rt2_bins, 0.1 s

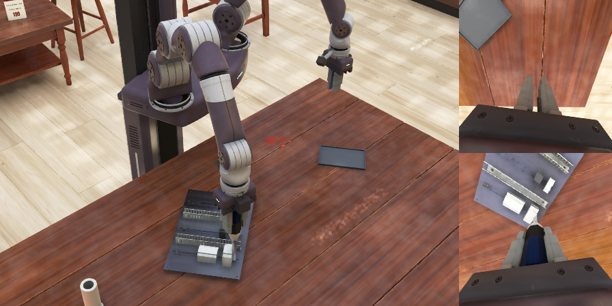R 407 -458 152, 1 0 -100, 50 87 0, 33. L 413 252 153, 0 0 -100, -87 50 -1, 13. Base. Camera 860 -1362 1218, -35 68 -64, 89 46 1

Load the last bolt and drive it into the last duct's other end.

0 128 128 127 128 128 128 254 128 128 128 128 128 128 219 128 128 128
